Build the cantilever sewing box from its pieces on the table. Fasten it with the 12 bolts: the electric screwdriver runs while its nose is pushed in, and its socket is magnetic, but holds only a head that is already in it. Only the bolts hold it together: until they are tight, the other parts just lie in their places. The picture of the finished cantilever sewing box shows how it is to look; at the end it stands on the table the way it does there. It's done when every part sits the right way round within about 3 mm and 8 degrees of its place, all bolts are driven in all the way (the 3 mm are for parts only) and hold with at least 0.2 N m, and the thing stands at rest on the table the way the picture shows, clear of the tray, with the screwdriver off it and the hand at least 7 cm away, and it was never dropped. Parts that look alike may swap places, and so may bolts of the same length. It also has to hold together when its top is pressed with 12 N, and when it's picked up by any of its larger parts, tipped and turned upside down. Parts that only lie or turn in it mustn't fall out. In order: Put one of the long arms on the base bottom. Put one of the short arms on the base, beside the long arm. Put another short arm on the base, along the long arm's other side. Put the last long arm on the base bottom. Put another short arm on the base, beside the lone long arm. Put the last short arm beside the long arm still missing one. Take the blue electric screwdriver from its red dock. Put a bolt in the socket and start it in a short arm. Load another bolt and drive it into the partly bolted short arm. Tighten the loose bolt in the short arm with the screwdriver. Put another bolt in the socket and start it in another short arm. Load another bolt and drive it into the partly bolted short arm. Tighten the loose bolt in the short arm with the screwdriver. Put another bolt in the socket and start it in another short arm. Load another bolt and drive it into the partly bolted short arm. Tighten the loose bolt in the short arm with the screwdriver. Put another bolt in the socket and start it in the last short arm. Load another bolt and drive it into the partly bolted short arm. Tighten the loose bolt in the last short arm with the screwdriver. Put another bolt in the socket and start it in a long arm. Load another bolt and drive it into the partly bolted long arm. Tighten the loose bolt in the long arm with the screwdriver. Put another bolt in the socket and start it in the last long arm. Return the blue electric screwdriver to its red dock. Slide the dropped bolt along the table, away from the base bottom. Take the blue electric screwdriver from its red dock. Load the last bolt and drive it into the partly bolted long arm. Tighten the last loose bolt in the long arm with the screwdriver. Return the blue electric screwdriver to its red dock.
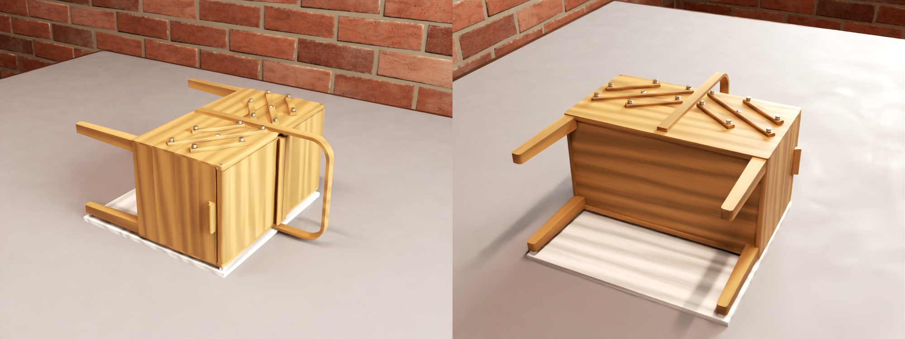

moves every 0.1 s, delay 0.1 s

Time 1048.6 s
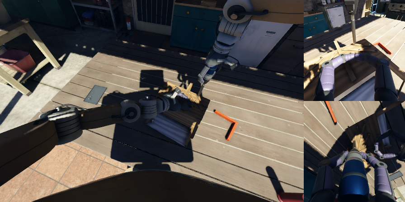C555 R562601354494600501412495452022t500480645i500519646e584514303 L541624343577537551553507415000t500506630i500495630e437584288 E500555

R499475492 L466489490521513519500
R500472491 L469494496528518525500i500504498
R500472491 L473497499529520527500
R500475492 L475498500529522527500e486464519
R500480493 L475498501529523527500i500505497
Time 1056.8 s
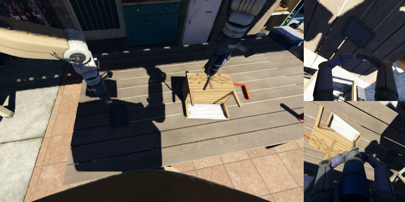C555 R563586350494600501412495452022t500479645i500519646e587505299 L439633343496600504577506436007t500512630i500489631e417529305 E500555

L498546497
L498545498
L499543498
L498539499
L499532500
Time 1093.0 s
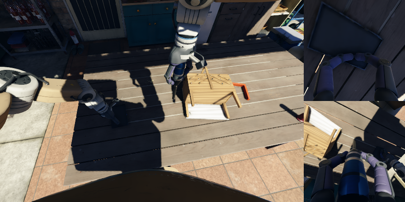C555 R526587339494600500412495452022t500479645i500519646e565504299 L445672338518598509567494426002t500509630i500491631e414560301 E500555

Lt500499498i500504497
Lt500498497i500505496
hold
Lt500497498i500505498
hold
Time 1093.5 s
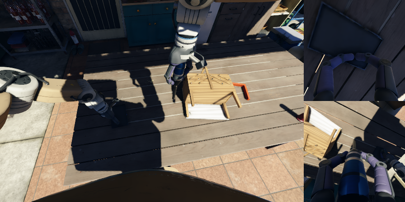C555 R526587339494600500412495452022t500479645i500519646e565504299 L445672338518598509567494426002t500510630i500492630e414560301 E500555

L501498499
L503498501500500501500
L504498502501500502500
L505498502502500502500
L505498503504500503500
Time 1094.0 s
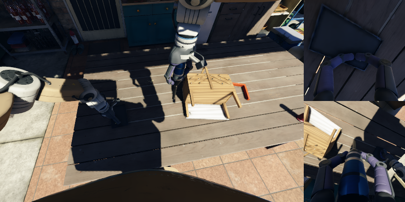C555 R526587339494600500412495452022t500479645i500519646e565504299 L446671338517598509567495426001t500510630i500492631e416560301 E500555

L506498503505500504500
L505498502505499505500
L504498501504499504500
L503498500503500503500
hold
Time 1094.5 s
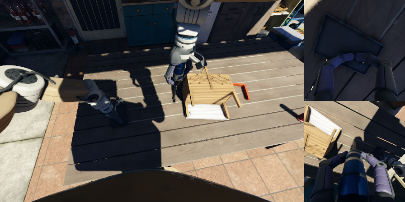C555 R526587339494600500412495452022t500479645i500519646e565504299 L448671340510598516568505427001t500510630i500492631e418560302 E500555

hold
L500498498
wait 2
Lt500498499i500503498
Lt500499500i500501500
Lt500501500i500499500
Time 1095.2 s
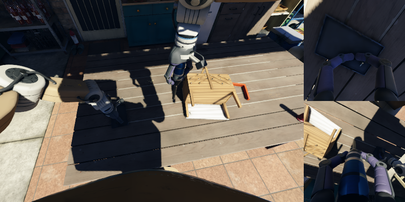C555 R526587339494600500412495452022t500479645i500519646e565504299 L448671340509598517568507427001t500510630i500492631e419560302 E500555

Lt500504500i500496500
Lt500505500i500495500
Lt500503500
hold
hold
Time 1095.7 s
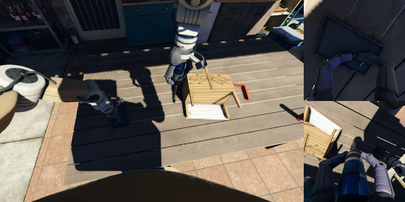C555 R526587339494600500412495452022t500479645i500519646e565504299 L448671340509598517568507427010t500514630i500487631e419560302 E500555

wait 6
L500499498
L499499498
L499500497
L499500497
L498500497
Lt500499500i500501500
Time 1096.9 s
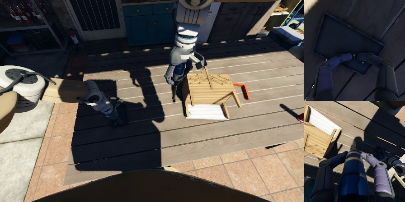C555 R526587339494600500412495452022t500479645i500519646e565504299 L448671340509598517568507427011t500514630i500487631e418560302 E500555

L501498499
hold
L501498499
hold
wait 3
L499498498t500495500i500505500
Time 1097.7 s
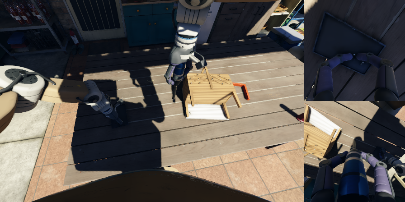C555 R526587339494600500412495452022t500479645i500519646e565504299 L448671340509598517568507427009t500513630i500488631e418560302 E500555

L498498497
L498497497i500505500
Lt500496500i500505500
hold
Lt500501500i500502499
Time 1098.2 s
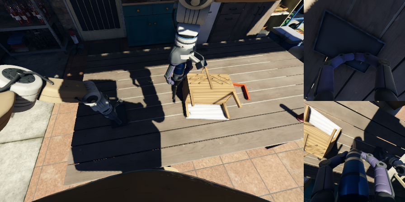C555 R526587339494600500412495452022t500479645i500519646e565504299 L447671339509598517568507427000t500507630i500493632e417560302 E500555

Lt500498498i500505496
Lt500497498i500507496
Lt500496498
hold
hold
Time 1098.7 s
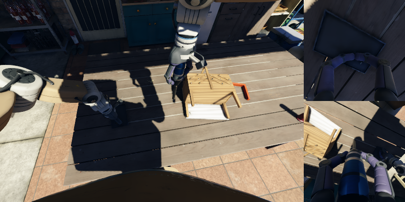C555 R526587339494600500412495452022t500479645i500519646e565504299 L447671339509598517568507427000t500508630i500494631e417560302 E500555

Lt500497499i500504498
Lt500499499i500500499
Lt500505500i500494500
hold
Lt500504500i500495500
hold
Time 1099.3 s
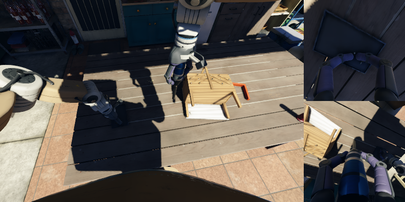C555 R526587339494600500412495452022t500479645i500519646e565504299 L447671339509598517568507427007t500512630i500489631e417560301 E500555

L500497498
L499492498499500501500
L498486497498500502500
L497483494495500505500
L494481492493500507500
L494483492492500508500
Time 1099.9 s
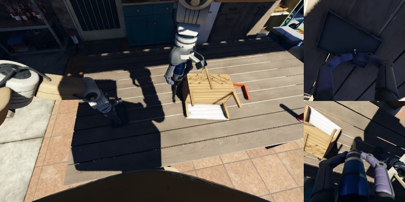C555 R526587339494600500412495452022t500479645i500519646e565504299 L446667338506599514567507426008t500513630i500488631e417556303 E500555

L494486494493500507500
L497492496
hold
L500498498
hold
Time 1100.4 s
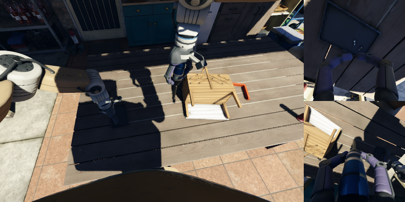C555 R526587339494600500412495452022t500479645i500519646e565504299 L443662336497600505567506426008t500513630i500488631e421552304 E500555

Rt500521491
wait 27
L502501500501499499500
L504506501503498497500
L505511502506498496500
L505513503507498494500
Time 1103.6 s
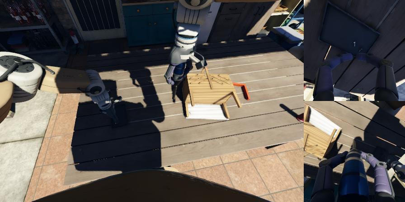C555 R526587339494600500412495452022t500479645i500519646e565504299 L444664337500600508568506427008t500513630i500488631e419555304 E500555

L505512504507497494500
L505511503506497494500
L504507502504498496500
L502503500
L501499499501500499500
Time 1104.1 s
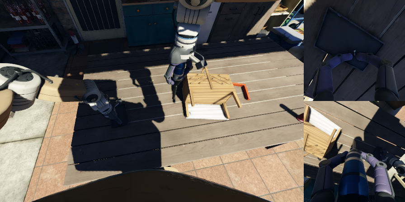C555 R526587339494600500412495452022t500479645i500519646e565504299 L446670339507598517572507430008t500513630i500488631e417559302 E500555

hold
hold
hold
L500499498
L501501498
L501502498
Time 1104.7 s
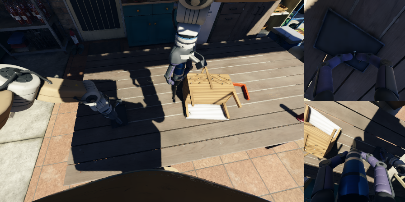C555 R526587339494600500412495452022t500479645i500519646e565504299 L447670339508598518572506431008t500513630i500488631e416559301 E500555

L501501499
L501501499
L501501499
L500498499
hold
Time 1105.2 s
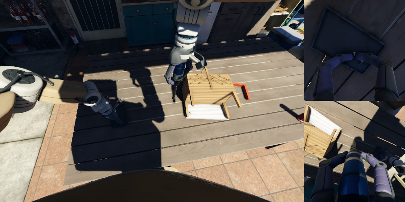C555 R526587339494600500412495452022t500479645i500519646e565504300 L447672339508598518572506431007t500512629i500488630e417560301 E500555

L500498499
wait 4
Lt500494500i500505500
hold
Li500505500
hold
